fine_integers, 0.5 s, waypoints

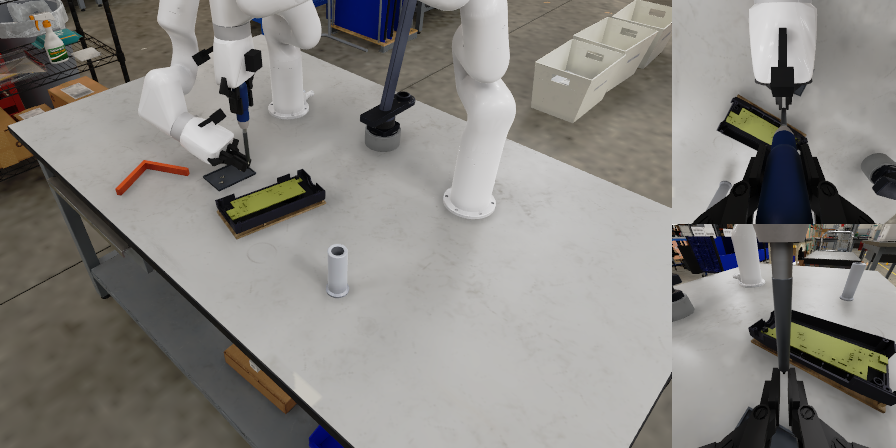R 395 -133 68, -32 88 -35, 94 34 0, 8. L 385 -108 241, 1 0 -100, -94 -34 -1, 34. Camera 1011 800 818, -54 -52 -66, -70 72 0
39534,-13260,6752,-11567,-16525,-7993,802,38483,-10814,24137,-25680,18021,-62,3375

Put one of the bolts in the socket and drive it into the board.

39527,-13271,6730,-11551,-16509,-8003,0,36539,-7404,25304,-24807,19352,-91,0
